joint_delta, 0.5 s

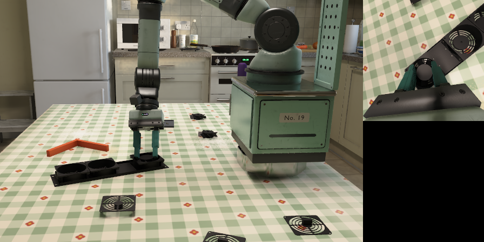R joints 21 56 8 123 71 24 12, 361 -7 39, 3 51 -86, 99 -16 -6, 40. Camera 362 1009 400, -10 -96 -25, -100 10 1

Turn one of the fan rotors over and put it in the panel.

R594514598542674405265495
